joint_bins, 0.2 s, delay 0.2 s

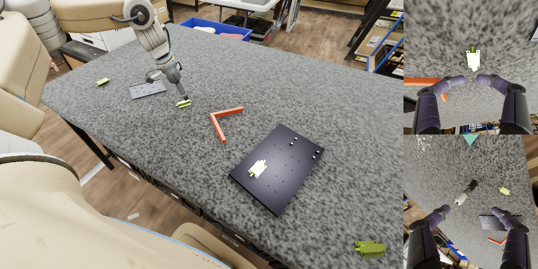R joints 169 44 -130 104 -85 36 -12, 393 -369 312, 34 1 -94, -82 50 -29, 80, tips 0 -49 146, 0 48 146. L joints 111 53 -109 85 -66 10 0, 504 378 53, 27 -18 -95, 57 82 1, 18, tips 0 18 130, 0 -17 130. Torso joints 358. Base. Head 33 51. Camera 102 41 461, 53 34 -78, 54 -84 0

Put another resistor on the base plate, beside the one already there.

128 128 128 128 128 128 128 163 128 128 128 128 128 128 127 128 128 128 129 128 128 37 128 128 128 128 128 128 128 128 128 128 128 128
